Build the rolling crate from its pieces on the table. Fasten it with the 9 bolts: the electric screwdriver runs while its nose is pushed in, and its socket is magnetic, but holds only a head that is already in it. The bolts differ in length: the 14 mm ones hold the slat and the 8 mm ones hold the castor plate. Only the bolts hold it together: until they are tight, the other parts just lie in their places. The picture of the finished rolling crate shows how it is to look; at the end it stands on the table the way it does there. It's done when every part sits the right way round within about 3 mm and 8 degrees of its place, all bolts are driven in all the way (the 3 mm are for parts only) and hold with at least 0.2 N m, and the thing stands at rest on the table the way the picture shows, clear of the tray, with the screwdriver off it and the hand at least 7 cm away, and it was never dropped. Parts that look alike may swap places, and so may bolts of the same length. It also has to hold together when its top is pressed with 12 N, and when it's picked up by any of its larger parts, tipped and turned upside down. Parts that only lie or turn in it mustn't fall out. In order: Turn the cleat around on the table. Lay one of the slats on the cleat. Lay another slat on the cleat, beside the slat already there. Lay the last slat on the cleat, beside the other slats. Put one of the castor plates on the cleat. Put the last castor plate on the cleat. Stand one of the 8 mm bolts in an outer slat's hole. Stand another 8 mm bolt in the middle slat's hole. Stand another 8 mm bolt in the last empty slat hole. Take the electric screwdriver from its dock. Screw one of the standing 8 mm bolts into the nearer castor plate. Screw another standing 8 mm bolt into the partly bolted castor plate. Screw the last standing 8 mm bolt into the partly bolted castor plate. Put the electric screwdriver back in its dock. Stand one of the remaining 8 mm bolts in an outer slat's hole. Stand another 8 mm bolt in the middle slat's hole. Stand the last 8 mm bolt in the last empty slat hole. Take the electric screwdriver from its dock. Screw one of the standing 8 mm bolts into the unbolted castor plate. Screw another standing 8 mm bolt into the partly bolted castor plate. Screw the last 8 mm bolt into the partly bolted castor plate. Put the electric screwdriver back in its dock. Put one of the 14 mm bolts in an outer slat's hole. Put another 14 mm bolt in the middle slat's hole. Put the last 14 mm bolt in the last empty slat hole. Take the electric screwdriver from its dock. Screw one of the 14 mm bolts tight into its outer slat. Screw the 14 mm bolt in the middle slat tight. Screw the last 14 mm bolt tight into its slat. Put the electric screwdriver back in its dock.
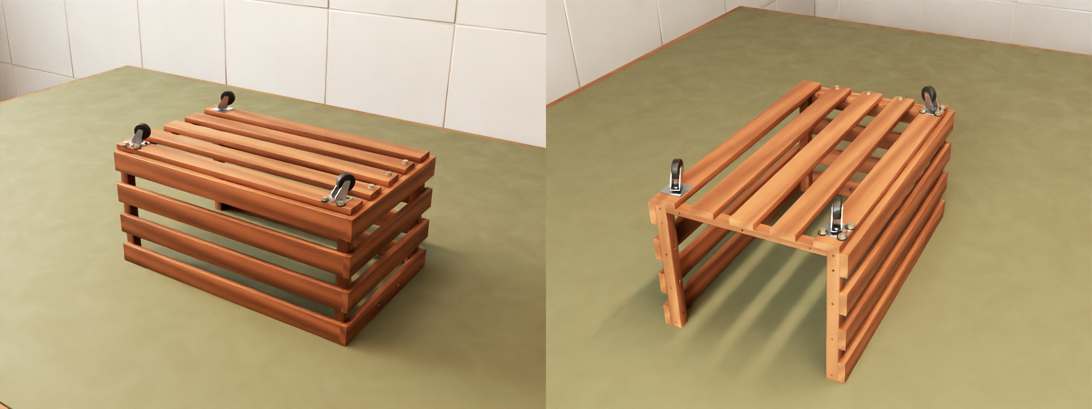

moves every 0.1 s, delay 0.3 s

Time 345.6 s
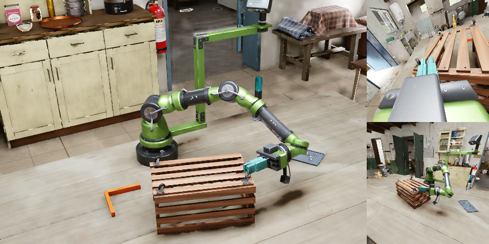C527 R541705556415502447448519583006e535670631

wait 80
R500498500
R500495501
R499491502
R498487502
R499484502501500500500
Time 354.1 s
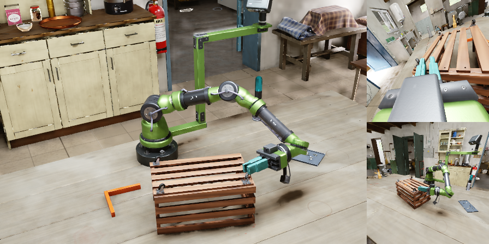C527 R541704556415502447448519583012e535669631

R499483502504499501500
R499484500511498503500
R500485499519496504500
R501490500527494505500
R503495501533492506500
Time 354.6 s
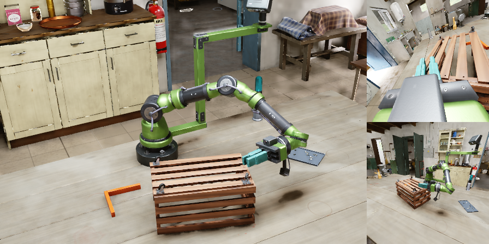C527 R540696557416503446447515583012e533662634

R505502503536490507500
R507507506536488506500
R509508509535486505500
R511509511535484504500
R514511514534483503500
